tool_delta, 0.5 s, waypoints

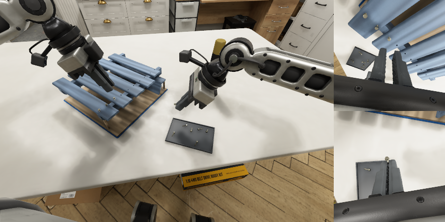R 42 328 310, -52 85 7, 15 1 99, 2. L -170 261 328, 36 93 2, -7 1 100, 12. Base. Head 11 49. Camera 407, 0 75 66, 100 0 0

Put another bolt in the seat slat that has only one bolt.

R521528492511540487498 L446576509499504501500 B500500500
